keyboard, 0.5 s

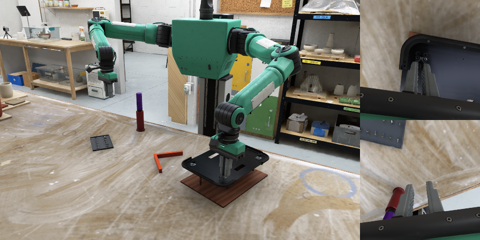R -362 452 1436, 0 100 0, -70 0 72, 22. L 158 540 852, 0 100 0, -69 0 73, 8. Base. Camera 650, 0 38 92, 100 -1 0

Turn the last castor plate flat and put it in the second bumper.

L> a2 f9 s3 x1
